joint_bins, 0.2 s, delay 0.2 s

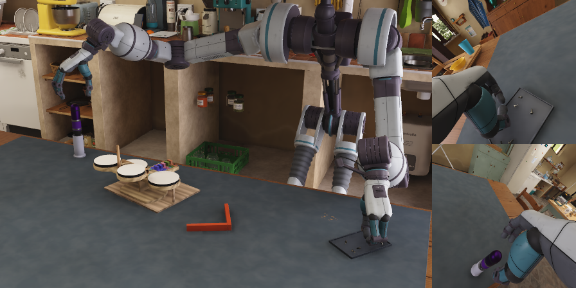R joints 15 72 36 93 51 -81 34, 577 -829 1019, 0 0 -100, 72 -70 0, 75, tips 21 10 153, 34 106 154, 9 106 154. L joints 46 13 0 107 -4 -89 28, 753 330 789, 4 -2 -100, -88 -47 -3, 0, tips 24 -45 133, 27 -72 135, 8 -54 93. Torso joints 422. Base. Camera 2017 472 1547, -84 -41 -37, -44 90 0

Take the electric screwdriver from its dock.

128 128 126 128 128 130 128 144 129 132 128 128 124 128 128 124 128 128 128 128 128 128 128 128 0 128 128 128 128 128 128 128 128 128 128 128 128 128
